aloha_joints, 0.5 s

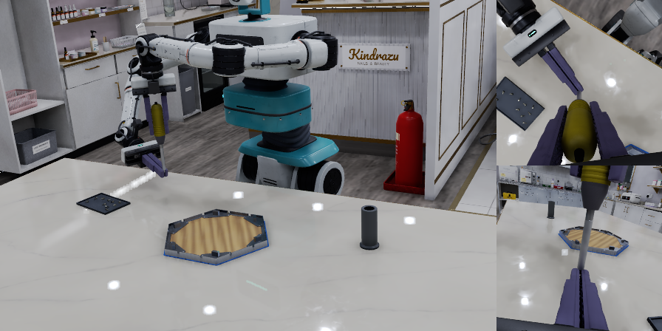R joints 46 68 -91 97 -3 44 -132, 383 -143 68, 17 96 -23, 99 -17 0, 2. L joints 95 -10 -85 77 94 -95 141, 384 -132 209, 0 0 -100, -80 60 0, 34. Torso joints 351. Base. Camera 1464 1359 721, -66 -68 -34, -70 71 -7
[1.653, -0.179, -1.488, 1.340, 1.636, -1.653, 2.457, 0.27, 0.803, 1.179, -1.589, 1.694, -0.051, 0.773, -2.306, 0.01, 0.351, 0.000, 0.000, 0.000]

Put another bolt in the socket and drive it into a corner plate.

[1.657, -0.182, -1.487, 1.335, 1.639, -1.661, 2.456, 0.19, 0.803, 1.179, -1.590, 1.694, -0.053, 0.770, -2.306, 0.13, 0.351, 0.000, 0.000, 0.000]
